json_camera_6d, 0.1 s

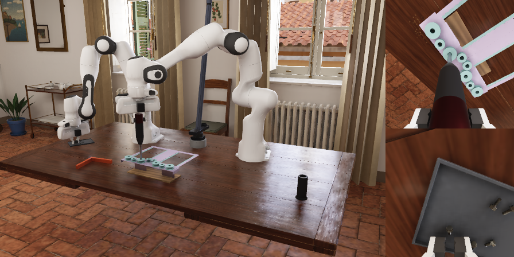R -726 81 2164, 1 96 26, 66 -21 73, 9. L -250 -43 1624, 1 96 26, 91 -12 39, 37. Camera 669, -1 -96 -27
{"right": {"position": [-0.726, 0.081, 2.164], "rotation": [-0.755, -0.163, 0.636, 0.656, -0.208, 0.726], "gripper": 0.009}, "left": {"position": [-0.250, -0.043, 1.624], "rotation": [-0.407, -0.237, 0.882, 0.913, -0.117, 0.390], "gripper": 0.037}}

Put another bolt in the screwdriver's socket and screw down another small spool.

{"right": {"position": [-0.726, 0.084, 2.165], "rotation": [-0.758, -0.163, 0.632, 0.652, -0.207, 0.729], "gripper": 0.009}, "left": {"position": [-0.250, -0.041, 1.624], "rotation": [-0.408, -0.237, 0.882, 0.913, -0.118, 0.390], "gripper": 0.027}}
